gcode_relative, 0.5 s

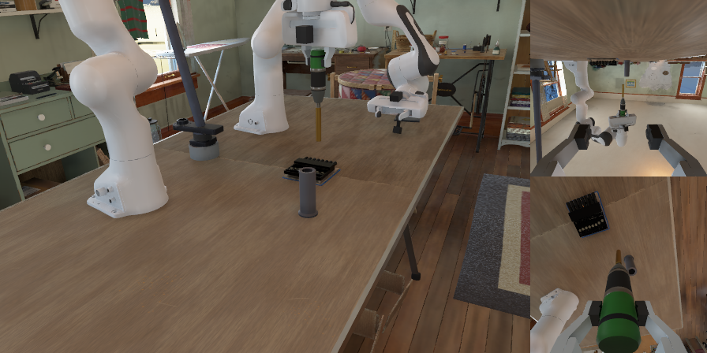R 478 -135 1106, 1 3 -100, 94 -35 0, 35. L 525 360 851, -15 -96 -22, 99 -15 0, 60. Camera 875 -1063 1251, -47 79 -39, 87 49 -6

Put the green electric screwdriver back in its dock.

T1 G91 G1 X12.3 Y-86.7 Z3.9 A0.0 B0.0 C0.0 S25.1
T2 G91 G1 X0.0 Y0.3 Z0.0
